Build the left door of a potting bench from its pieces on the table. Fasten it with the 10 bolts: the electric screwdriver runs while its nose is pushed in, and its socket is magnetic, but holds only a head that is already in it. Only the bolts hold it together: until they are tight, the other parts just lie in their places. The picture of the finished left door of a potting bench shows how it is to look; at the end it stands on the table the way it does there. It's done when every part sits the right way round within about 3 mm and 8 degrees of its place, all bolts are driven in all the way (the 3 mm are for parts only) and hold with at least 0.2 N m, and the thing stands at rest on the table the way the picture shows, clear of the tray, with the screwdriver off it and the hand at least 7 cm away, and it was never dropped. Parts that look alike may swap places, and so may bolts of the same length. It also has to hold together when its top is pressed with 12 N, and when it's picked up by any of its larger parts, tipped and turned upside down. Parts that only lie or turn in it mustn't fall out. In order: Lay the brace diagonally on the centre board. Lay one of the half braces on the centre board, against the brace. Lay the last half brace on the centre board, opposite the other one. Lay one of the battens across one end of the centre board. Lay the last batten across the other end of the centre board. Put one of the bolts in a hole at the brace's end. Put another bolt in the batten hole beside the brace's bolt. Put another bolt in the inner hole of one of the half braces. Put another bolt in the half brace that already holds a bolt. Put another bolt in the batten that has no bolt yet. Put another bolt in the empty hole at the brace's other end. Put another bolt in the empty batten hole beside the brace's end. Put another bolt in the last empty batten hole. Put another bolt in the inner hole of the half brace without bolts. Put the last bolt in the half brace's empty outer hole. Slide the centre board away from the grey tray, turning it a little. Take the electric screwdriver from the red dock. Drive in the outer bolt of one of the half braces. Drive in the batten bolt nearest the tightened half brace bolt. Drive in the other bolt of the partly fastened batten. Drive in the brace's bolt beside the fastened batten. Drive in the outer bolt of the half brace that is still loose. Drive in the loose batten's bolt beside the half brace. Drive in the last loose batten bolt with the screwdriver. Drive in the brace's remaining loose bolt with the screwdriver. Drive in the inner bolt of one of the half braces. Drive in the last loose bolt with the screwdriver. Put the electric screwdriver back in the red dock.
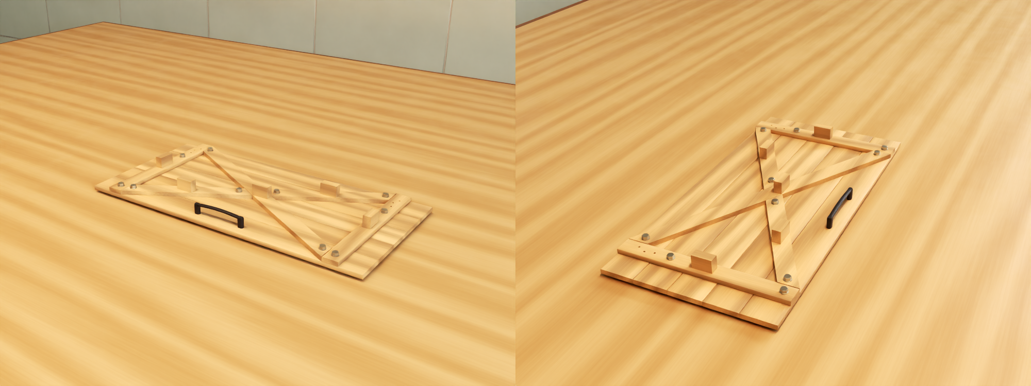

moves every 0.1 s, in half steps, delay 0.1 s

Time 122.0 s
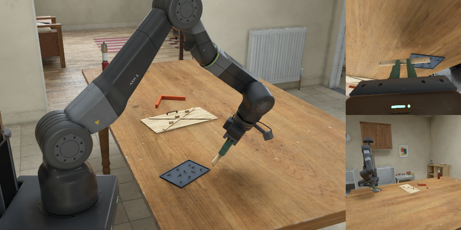C523 R540652523463591520455501411017e501530492

R435496577491474473500
R437494574493474473500
R437494574495472472500
R437496576495472472500
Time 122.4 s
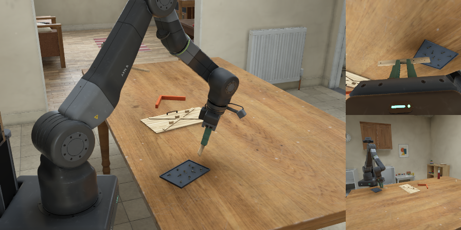C523 R526651540479597507474502403017e485525504

R440498578497472473500
R438498578499474473500
R438496578501474472500
R439494580503472472500
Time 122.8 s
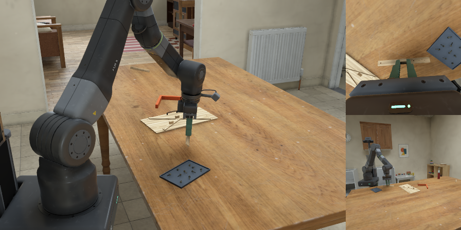C523 R513651557498600502495502400017e470523513

R441494581503472472500
R441494581504472473500
R442492585506472473500
R443492587507472472500
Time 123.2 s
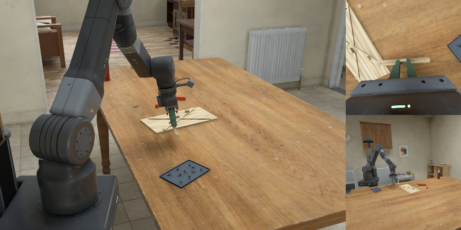C523 R499650575518598505516502401017e456523520

R441494588510472473500
R440496586512474475500
R443494581512474475500
R451498572511476477500
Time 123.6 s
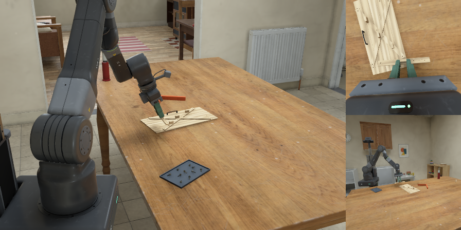C523 R486649594535592517536503407017e444527527

R463512553509482484500
R477526533505488490500
R488536515502494495500
R498534505
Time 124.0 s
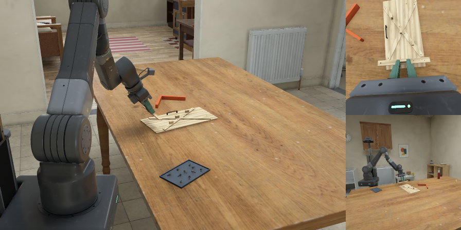C523 R478652606543586527549503413017e439532532

R500526500
R502514499
R501506497
hold
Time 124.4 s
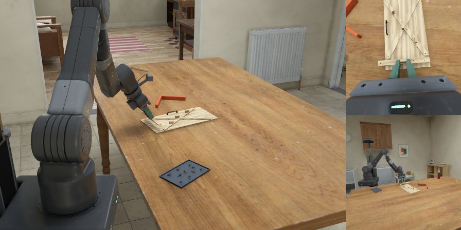C523 R477657607544586528550503413017e439536536

hold
hold
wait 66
R502500499503500497500
R504502499505500490500
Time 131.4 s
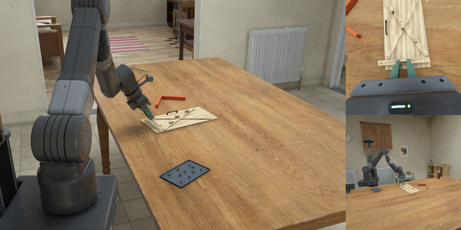C523 R477658607543586528550503413017e439536536

R505504496507500483500
R506506494509500478500
R508508493511500477500
R508508493509500482500
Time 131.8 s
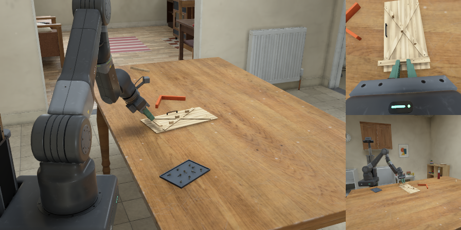C523 R478659606553579531550501413017e440538537

R506504494507500489500
R503500497
hold
hold
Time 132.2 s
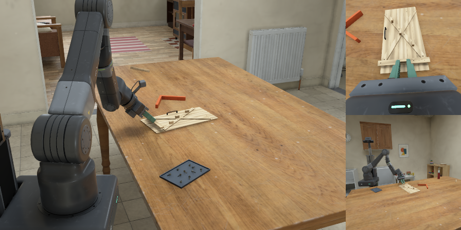C523 R479660605560572535550501413017e441540539

hold
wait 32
R502502499499500498500
R502506499499502498500
R501510497
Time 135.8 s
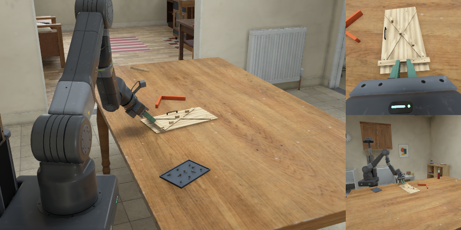C523 R479661605560572534549500413017e441540539

R499508498
R501506497
R500504500
R502504499
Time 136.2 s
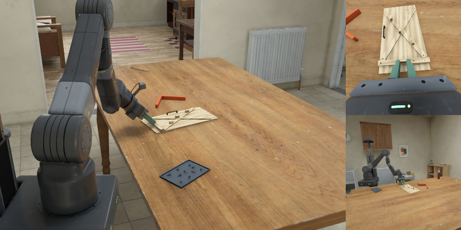C523 R479663605561572534549500413017e441542540

R502504499
hold
R502500499
R502500499
hold
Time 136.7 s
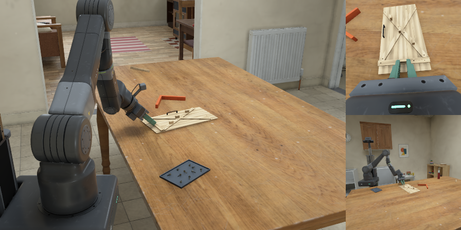C523 R480663606561572534549500413017e441543541

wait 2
R503500497
hold
R502500499
R502502499
hold
R499502498
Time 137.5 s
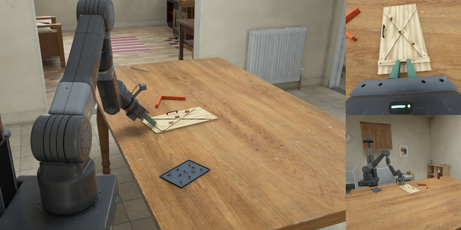C523 R480664606561572534549500413017e441543541

hold
R501504497
hold
hold
R501504496
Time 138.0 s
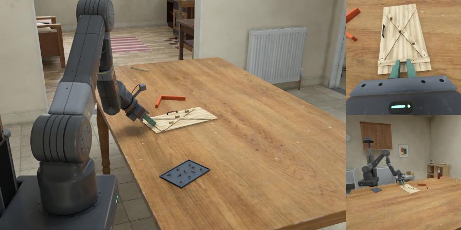C523 R480664606561572534549500413017e441543541

hold
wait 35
R501504496499500503515
R501504496499500503511
hold
